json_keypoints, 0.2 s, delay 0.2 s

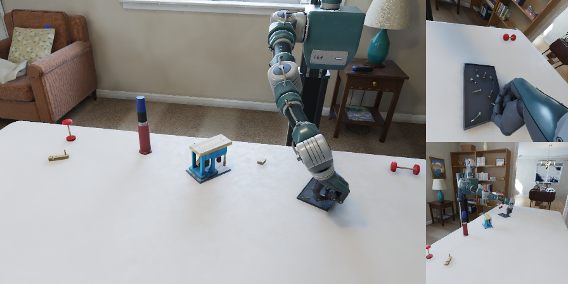R 636 -20 9, 0 -12 -99, -42 90 -11, 0, tips 17 40 107, 19 53 108, 7 43 70, -10 41 63, -21 39 57. Base. Camera 1442 -235 662, -85 -12 -51, -15 99 1
{"arm": {"points": [636.8, -5.8, 128.0, 640.6, -29.1, 9.9, 632.2, -11.1, 7.7], "thumb": [17.4, 40.0, 106.6], "index": [18.9, 53.0, 108.3], "middle": [6.8, 43.3, 70.4], "ring": [-9.8, 41.0, 62.6], "little": [-21.4, 39.2, 56.8]}, "base": [0.0, 0.0, 0.000]}

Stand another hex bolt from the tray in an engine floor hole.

{"arm": {"points": [633.0, -18.0, 144.4, 638.5, -40.0, 26.1, 630.9, -21.6, 24.1], "thumb": [17.4, 41.3, 105.8], "index": [18.8, 51.4, 107.3], "middle": [6.7, 43.3, 70.6], "ring": [-9.9, 41.3, 62.2], "little": [-20.5, 39.8, 56.4]}, "base": [0.0, 0.1, 0.000]}
